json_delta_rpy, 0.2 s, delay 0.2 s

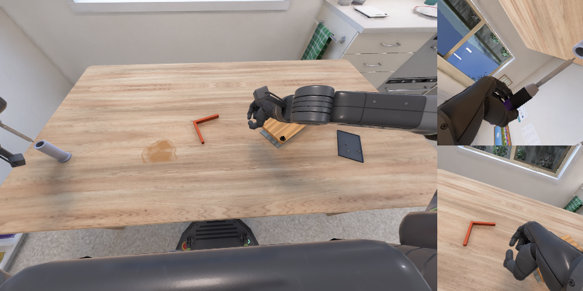R 436 -128 173, 5 37 -93, 100 -8 2, 1, tips 17 35 106, 18 59 107, 7 43 74, -10 40 66, -21 39 60. L 430 625 296, 26 97 -5, -96 26 8, 23, tips 15 -27 124, 21 -66 125, 4 -65 125, -13 -65 122, -28 -61 109. Base. Head -3 53. Camera 107 -3 557, 53 -4 -85, -6 -100 1

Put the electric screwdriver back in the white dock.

{"left": {"position": {"x": 0.1, "y": -2.0, "z": -11.5}, "rotation": {"roll": 0.6, "pitch": -0.5, "yaw": 0.0}, "grip": 0.08}}
